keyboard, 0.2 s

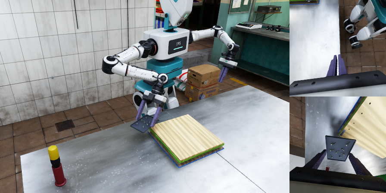R 13 690 990, -36 82 -45, 77 -1 -64, 96. L 598 665 1516, -28 94 -20, -60 0 80, 6. Base. Camera 1555, 1 47 88, 100 -2 0

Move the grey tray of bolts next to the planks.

R> d6 s1 x10 L> w5 q1 z2 B 0 0 -5.9
